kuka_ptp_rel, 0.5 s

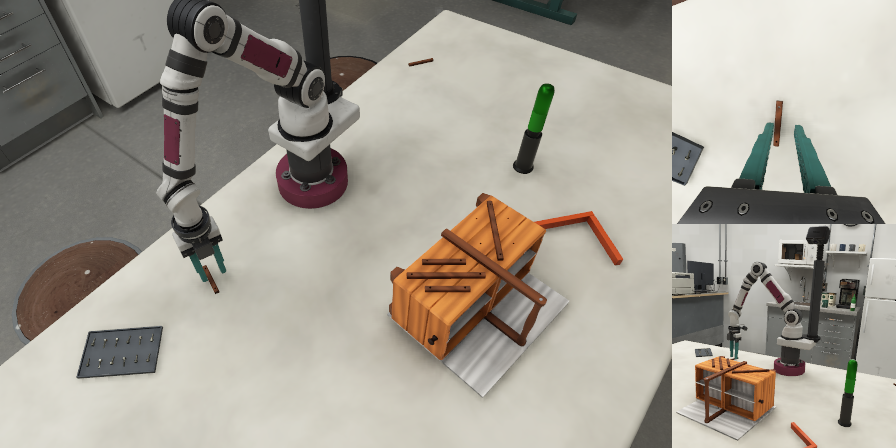R joints 87 36 122 -6 26 -73, 18 -335 27, 0 -1 -100, 36 93 0, 30. Camera 645 -603 921, -44 45 -78, 77 64 -6

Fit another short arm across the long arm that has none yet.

PTP_REL {A1 0.87, A2 -0.03, A3 -2.57, A4 -0.81, A5 3.02, A6 -1.63}
